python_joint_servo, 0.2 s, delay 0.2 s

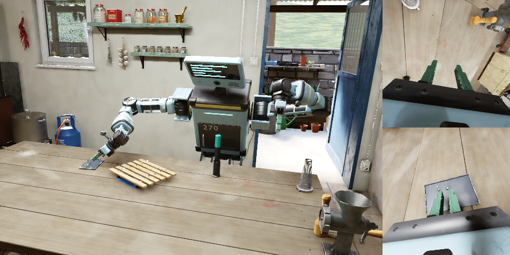R joints 100 86 -94 104 -147 83 115, 416 -678 46, 10 -76 -64, -99 -14 0, 14. L joints 154 70 -90 122 -84 95 142, 457 330 328, 42 0 -91, 91 0 42, 44. Torso joints 354. Base. Camera 1877 246 691, -94 -22 -26, -24 97 3
right.servo_j([1.744, 1.509, -1.637, 1.811, -2.562, 1.448, 2.004])
right.gripper.move(0.014)
left.servo_j([2.681, 1.224, -1.569, 2.135, -1.459, 1.656, 2.486])
left.gripper.move(0.044)
torso.move(0.354)
base.move(0.000, 0.000, 0.000)

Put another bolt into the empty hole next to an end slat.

right.servo_j([1.728, 1.507, -1.641, 1.770, -2.569, 1.398, 1.995])
